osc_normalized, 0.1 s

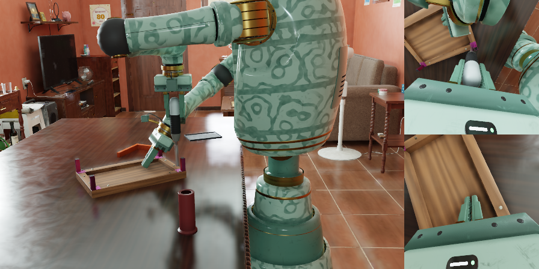R 463 64 26, 45 38 -81, 64 -77 -1, 4. L 327 98 217, 1 -2 -100, -95 -30 0, 32. Base. Camera -227 1250 483, 36 -90 -26, -93 -37 -3

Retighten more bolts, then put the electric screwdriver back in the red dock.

[0.000, 0.000, 0.000, 0.000, 0.000, 0.000, 0.87, 0.000, 0.000, 0.000, 0.000, 0.000, 0.000, 0.59, 0.000, 0.000, 0.000]
